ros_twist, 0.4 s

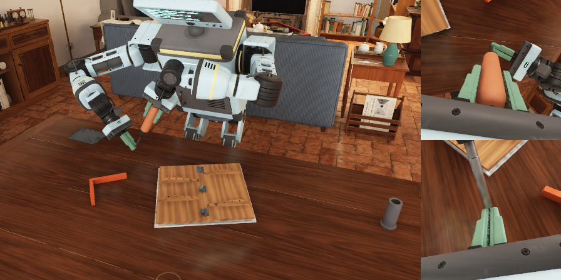R 454 -141 67, 12 71 -70, 99 -17 0, 2. L 472 -39 224, -9 -49 -87, 2 -87 49, 32. Base. Camera 1484 552 784, -82 -29 -50, -34 94 1

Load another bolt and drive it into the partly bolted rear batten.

right_twist: {linear: {x: 0.001, y: 0.000, z: -0.003}, angular: {x: 0.00, y: 0.00, z: 0.00}}
right_gripper: {position: 0.010}
left_twist: {linear: {x: 0.000, y: 0.000, z: 0.000}, angular: {x: 0.00, y: 0.00, z: 0.00}}
left_gripper: {position: 0.000}
cmd_vel: {linear: {x: 0.000, y: 0.000}, angular: {z: 0.000}}
